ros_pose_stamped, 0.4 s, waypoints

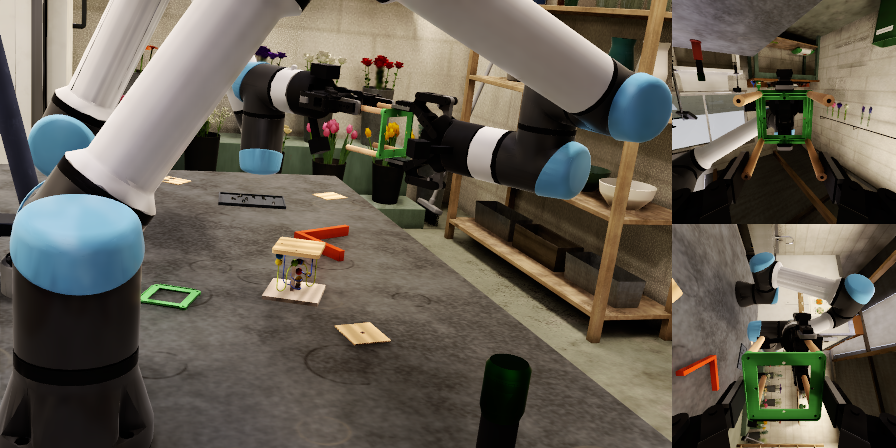R 519 -41 263, -50 86 0, 0 0 100, 74. L 485 17 295, 50 -87 0, 87 50 0, 72. Camera 67 -1169 439, 30 92 -26, 95 -28 10
right_pose: {position: {x: 0.5191, y: -0.0407, z: 0.2628}, orientation: {x: 0.183, y: -0.683, z: -0.682, w: 0.186}}
right_gripper: {position: 0.0738}
left_pose: {position: {x: 0.4846, y: 0.0172, z: 0.2947}, orientation: {x: 0.353, y: 0.613, z: -0.354, w: 0.612}}
left_gripper: {position: 0.0721}

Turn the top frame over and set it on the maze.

right_pose: {position: {x: 0.5192, y: -0.0408, z: 0.2625}, orientation: {x: 0.182, y: -0.683, z: -0.682, w: 0.187}}
right_gripper: {position: 0.0854}
left_pose: {position: {x: 0.4846, y: 0.0169, z: 0.2946}, orientation: {x: 0.350, y: 0.617, z: -0.351, w: 0.612}}
left_gripper: {position: 0.0622}
